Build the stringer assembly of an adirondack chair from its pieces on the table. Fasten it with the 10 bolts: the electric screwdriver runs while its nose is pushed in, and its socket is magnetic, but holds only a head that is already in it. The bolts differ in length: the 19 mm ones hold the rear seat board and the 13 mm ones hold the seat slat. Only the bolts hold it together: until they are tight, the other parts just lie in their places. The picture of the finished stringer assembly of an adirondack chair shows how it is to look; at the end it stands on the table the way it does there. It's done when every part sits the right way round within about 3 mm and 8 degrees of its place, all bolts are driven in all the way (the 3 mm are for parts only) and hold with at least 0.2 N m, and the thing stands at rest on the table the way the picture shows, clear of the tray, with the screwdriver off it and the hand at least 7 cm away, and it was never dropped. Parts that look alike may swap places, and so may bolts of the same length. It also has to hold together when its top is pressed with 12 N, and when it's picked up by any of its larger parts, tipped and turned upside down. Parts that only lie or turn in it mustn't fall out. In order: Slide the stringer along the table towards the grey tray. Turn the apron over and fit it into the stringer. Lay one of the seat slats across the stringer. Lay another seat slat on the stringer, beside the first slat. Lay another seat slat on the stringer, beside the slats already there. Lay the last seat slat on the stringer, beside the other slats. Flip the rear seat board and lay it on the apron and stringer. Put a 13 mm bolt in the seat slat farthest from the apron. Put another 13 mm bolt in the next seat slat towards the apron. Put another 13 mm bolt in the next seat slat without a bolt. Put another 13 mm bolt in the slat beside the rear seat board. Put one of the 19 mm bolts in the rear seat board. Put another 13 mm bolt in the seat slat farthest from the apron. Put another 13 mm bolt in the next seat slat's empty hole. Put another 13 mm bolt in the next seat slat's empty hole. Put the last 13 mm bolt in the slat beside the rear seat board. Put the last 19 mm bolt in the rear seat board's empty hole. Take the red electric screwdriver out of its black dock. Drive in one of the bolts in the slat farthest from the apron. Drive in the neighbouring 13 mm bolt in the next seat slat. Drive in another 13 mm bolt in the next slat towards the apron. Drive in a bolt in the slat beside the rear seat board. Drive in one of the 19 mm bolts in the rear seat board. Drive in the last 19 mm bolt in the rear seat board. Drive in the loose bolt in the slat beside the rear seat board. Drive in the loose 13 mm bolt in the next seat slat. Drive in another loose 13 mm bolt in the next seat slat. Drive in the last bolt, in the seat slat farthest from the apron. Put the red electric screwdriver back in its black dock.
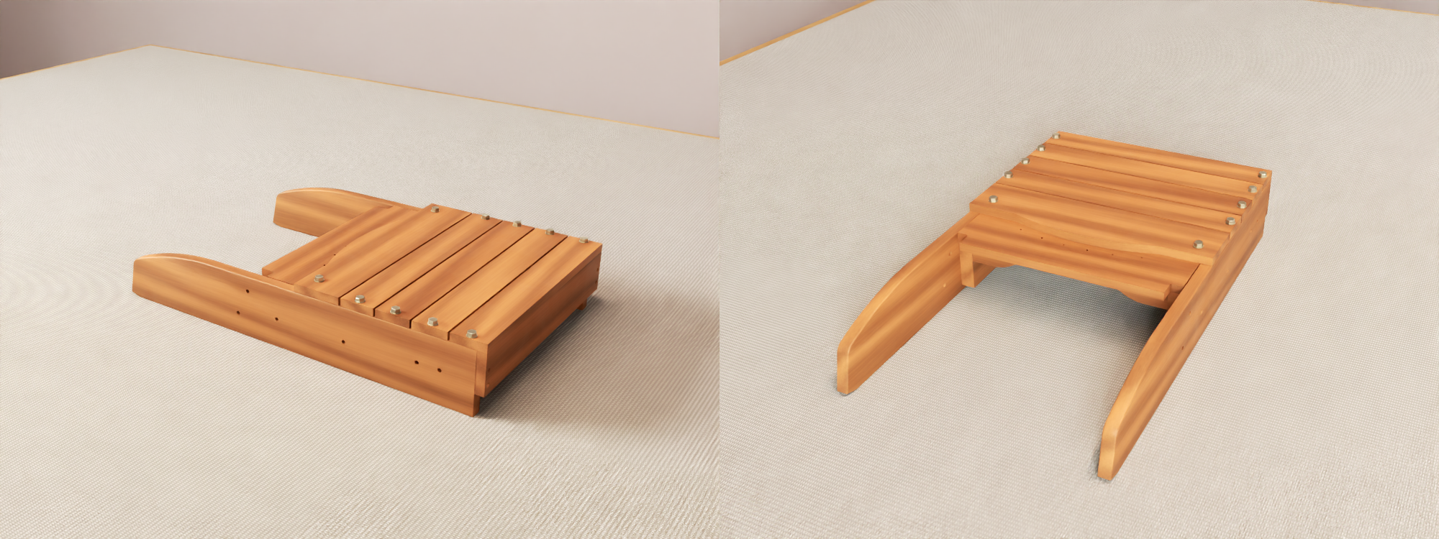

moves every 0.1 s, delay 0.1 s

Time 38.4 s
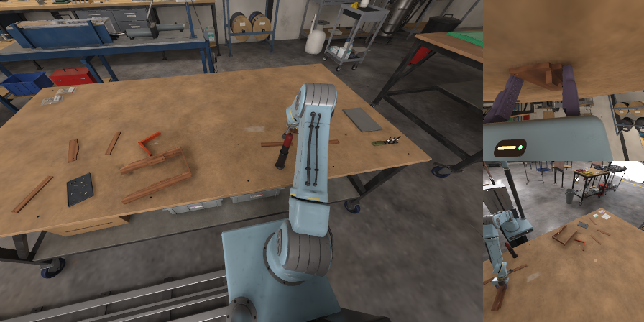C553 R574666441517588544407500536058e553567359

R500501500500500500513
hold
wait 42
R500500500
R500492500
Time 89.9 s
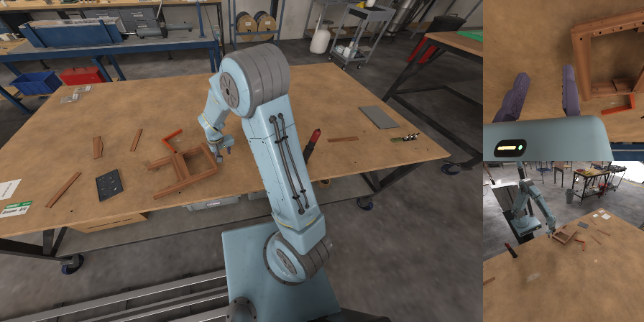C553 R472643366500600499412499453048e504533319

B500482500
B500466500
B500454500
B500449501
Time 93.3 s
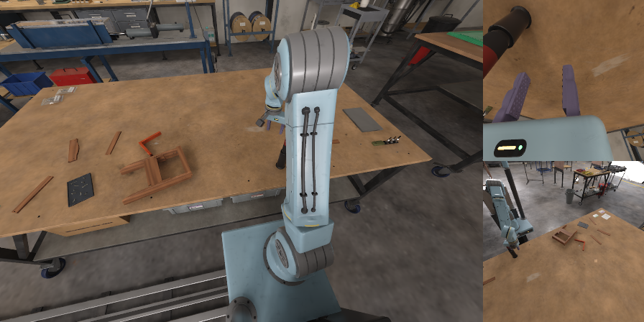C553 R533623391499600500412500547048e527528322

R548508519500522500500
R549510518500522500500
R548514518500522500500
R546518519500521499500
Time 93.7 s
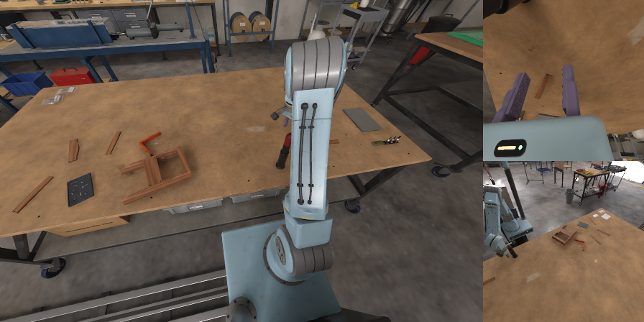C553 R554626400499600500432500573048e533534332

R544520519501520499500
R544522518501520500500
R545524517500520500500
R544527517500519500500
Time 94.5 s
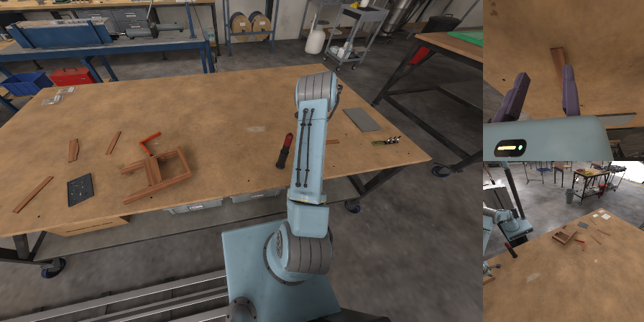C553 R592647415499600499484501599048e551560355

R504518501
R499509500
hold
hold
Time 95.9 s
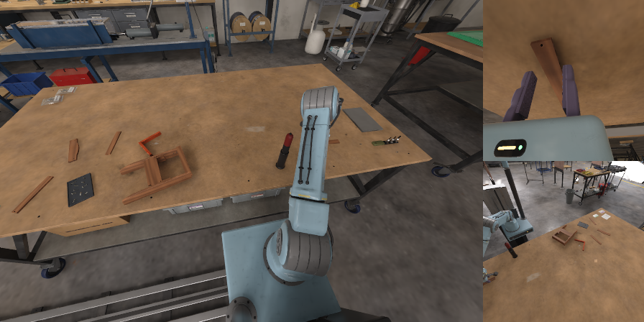C553 R603663416499600500489500599038e559571360

R500508499
R500506499
hold
R500501500
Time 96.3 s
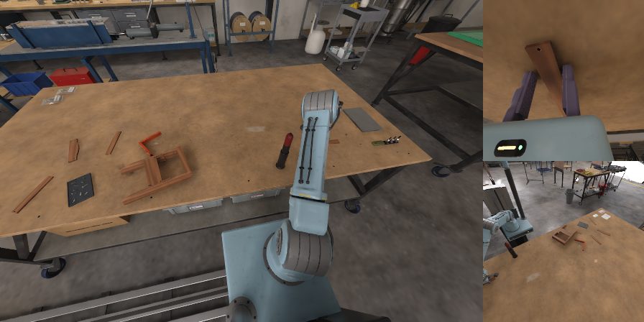C553 R604667416499600500489500599038e560574361

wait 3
R500501499
R500500497500500500481
R501499497
hold
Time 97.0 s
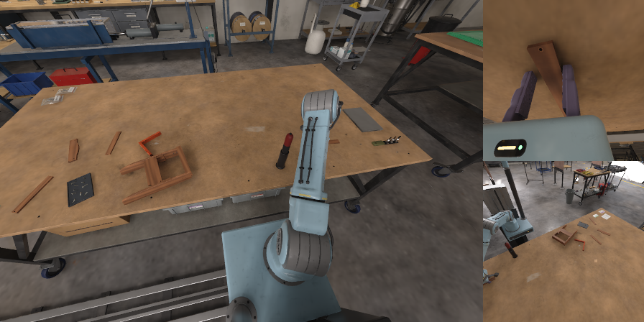C553 R604667415500600500489500599038e560573361

hold
hold
hold
hold
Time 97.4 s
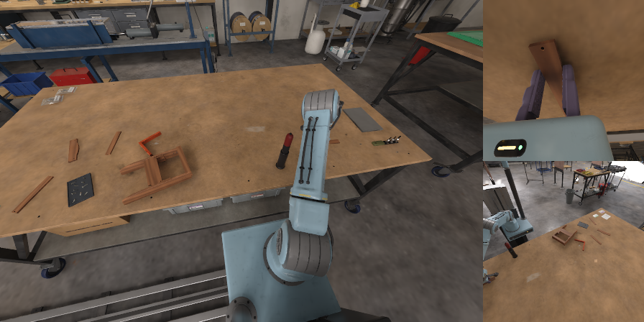C553 R604667415500600500489500599025e560573361

hold
R500500500500500500491
hold
hold
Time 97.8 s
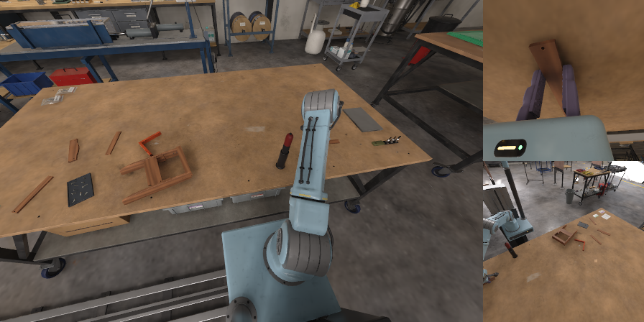C553 R604667415500600500489500599024e560573361

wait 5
R499491500
R498478501
R492465499500498500500
R485458496499495500500
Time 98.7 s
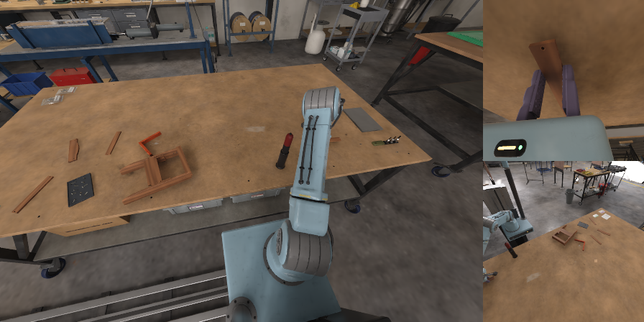C553 R603660415500600500489500599024e559570359

R478456492499493500500
R474458491499492500500
R470462490499491500500
R465465488498489499500
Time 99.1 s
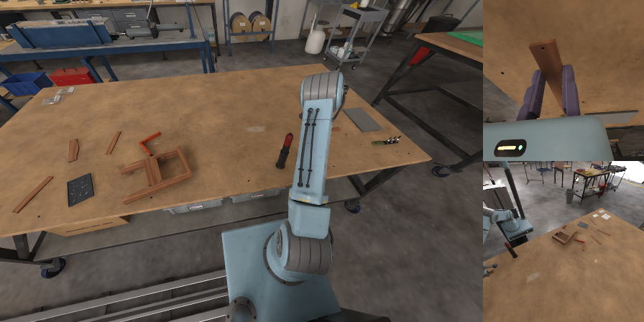C553 R593642412500600499478501597024e552557353

R461471487498488499500
R458475487498487500500
R455480486498486500500
R453484484498486499500
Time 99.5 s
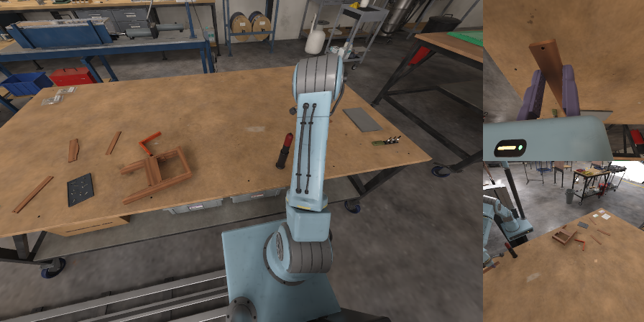C553 R576629406501600497460503592024e542544343

R453488483498486499500
R453490484498486499500
R452494484498486499500
R451497484498485499500
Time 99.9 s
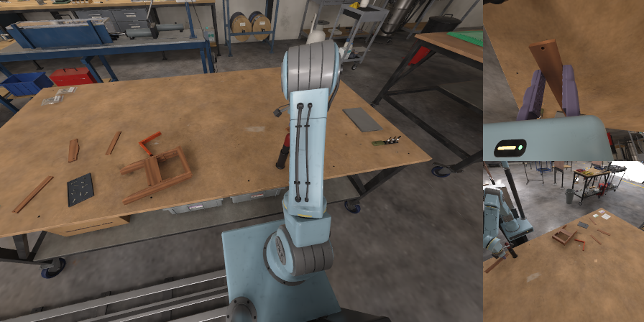C553 R555624399504600495442506581024e532536334

R452498485499485499500
R452500486499485499500e478493484
R453502485499485499500
R453504485498485499500
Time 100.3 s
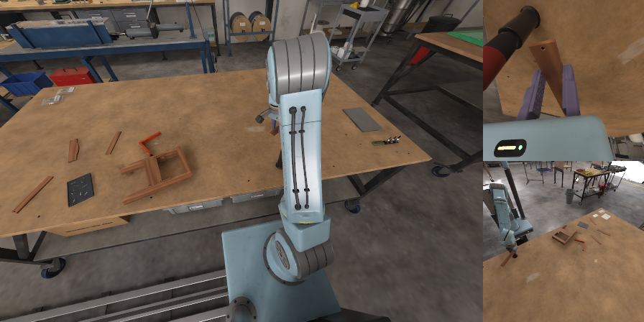C553 R534624392506600495425508565024e523531326

R453505485499486499500
R454507486499486499500
R454508486499485499500
R453510486499485499500
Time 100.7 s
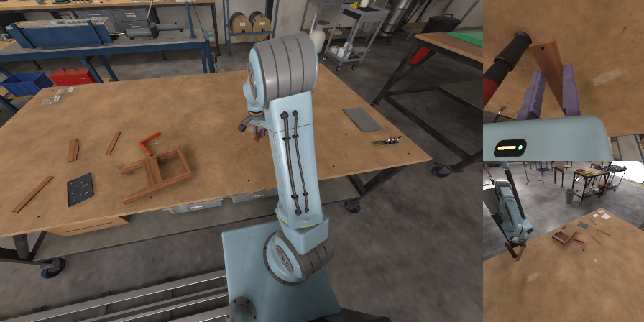C553 R514626385509599495413511547024e515530321

R452511485499486498500
R452510485499486498500
R453510486500486499500
R453511485500485499500
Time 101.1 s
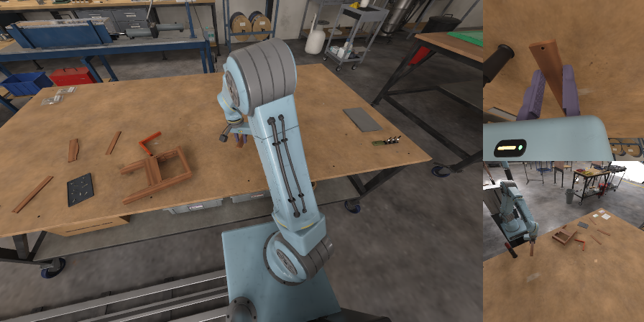C553 R493631379513599496405514527024e506531318

R453512485500485498500
R452512485500486498500
R453513485500486499500
R453513485500485499500
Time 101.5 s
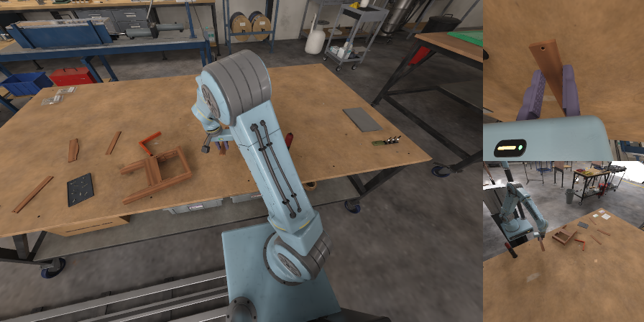C553 R473636372516599499401516505024e496535316

R454511485500485499500
R453510484500485498500
R454509484500486498500
R455508486501486499500
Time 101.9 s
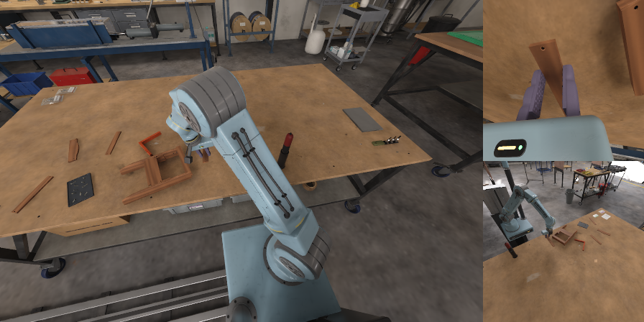C553 R453641365519598503403519483024e486540315

R454507487501485499500
R453506487500485499500
R456508487500487499500
R459510487501488499500
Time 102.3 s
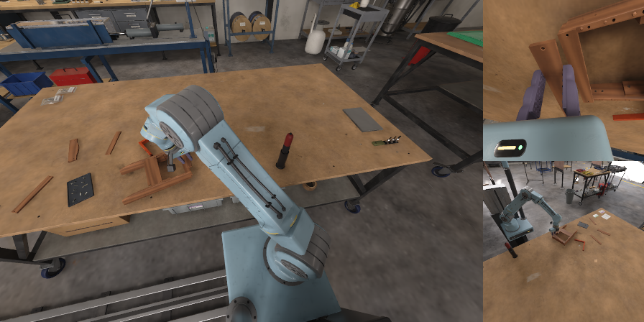C553 R432644359519598507410521463024e475547312

R471512491501491499500
R488515496
R499512500
hold
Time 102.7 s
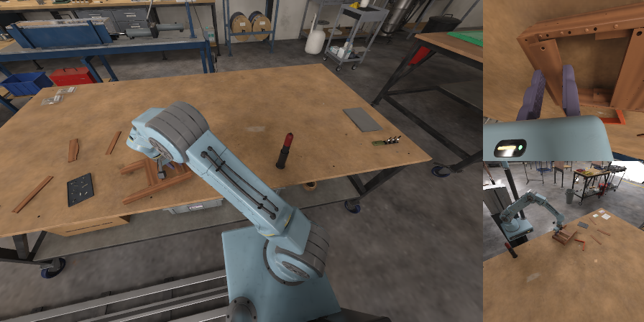C553 R423649356520597510414522454024e468554311

hold
hold
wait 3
R501504501
R502509502
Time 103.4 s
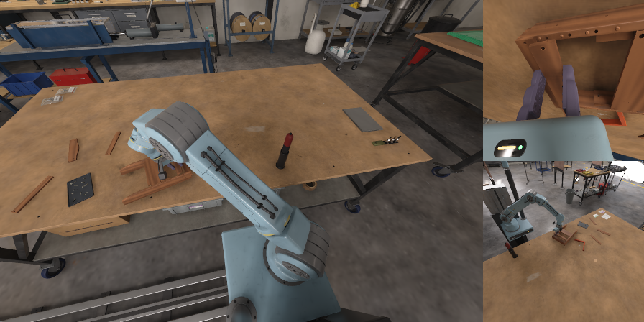C553 R423650356520598510414522454024e467555311

R502510502
R501506501
R500504500
R500503500
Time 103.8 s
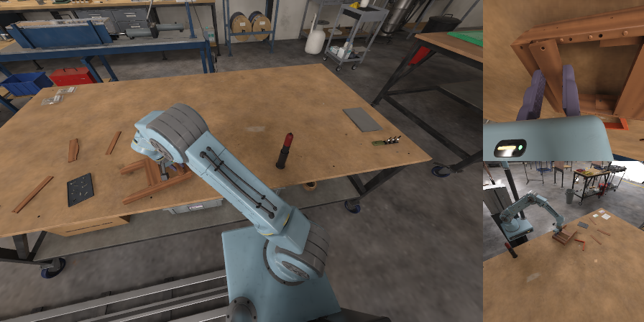C553 R423654357520598510414522454024e467556312

R500503500
R500502500
R500502500
hold
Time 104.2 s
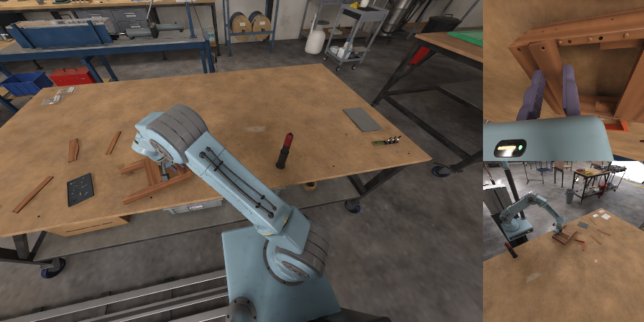C553 R423655357520598510414522454024e466557312

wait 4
R500501500500500500514
R500501500500500500509
hold
R499496499
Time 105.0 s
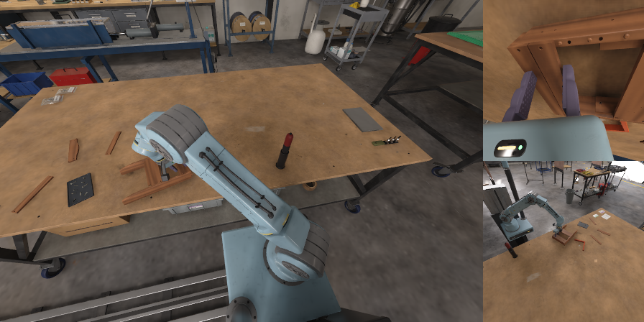C553 R424655357520597510414522454034e466557312

R498491498500500500514
R503485498499500502500
R513482500497500506500
R521481502495500510500
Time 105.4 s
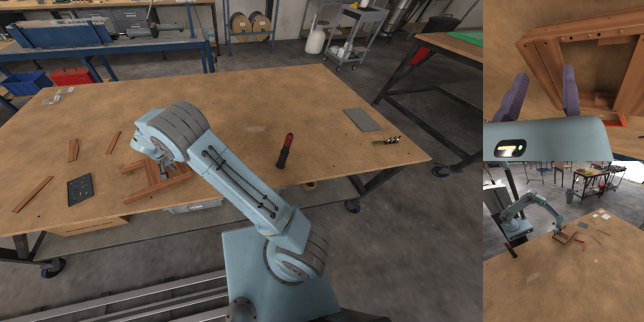C553 R425650356518598509414520454048e468554312

R525482502494499511500
R522486501495499510500
R517489500496500508500
R510493500
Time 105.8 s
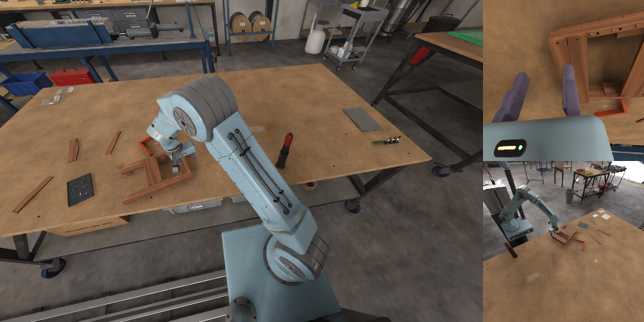C553 R434644357502600502412503452048e482543315

R504497500499500501500
hold
hold
hold
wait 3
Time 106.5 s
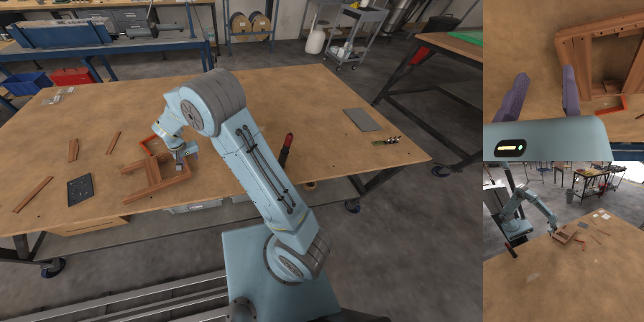C553 R436642357500600500412500452048e486541316

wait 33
B500501500
B500505500
B500512500
B500518500
R499500500 B500524500
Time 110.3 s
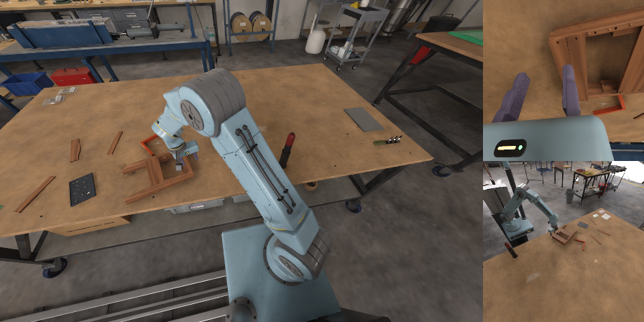C553 R436642357500600500412500452048e487541316

B500530500
B500537500
B500542500
B500547499
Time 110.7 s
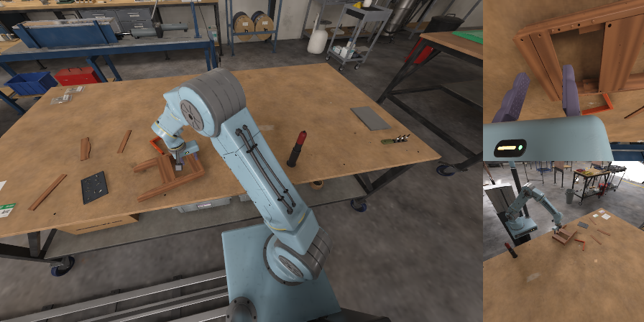C553 R436642357500600500412500452048e488541316

B500551499
B500556500
B500559500
B500563500
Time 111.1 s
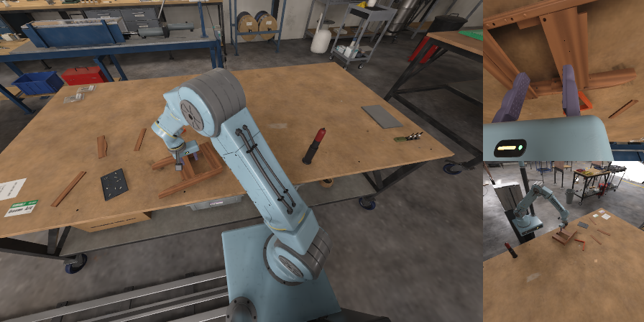C553 R436642357500600500412500452048e489541317

B500565500
B501567500
B501570499
B500571499
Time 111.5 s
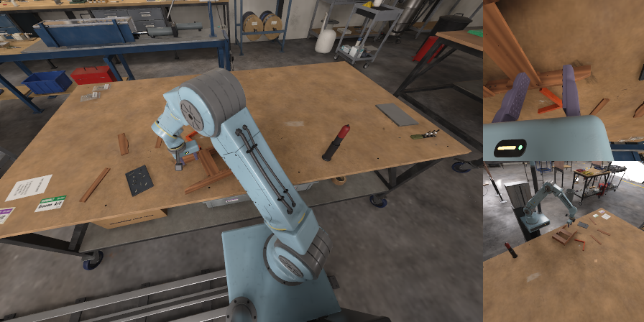C553 R436642357500600500412500452048e489541317

B499571500
B500571500
B501570500
B500569499
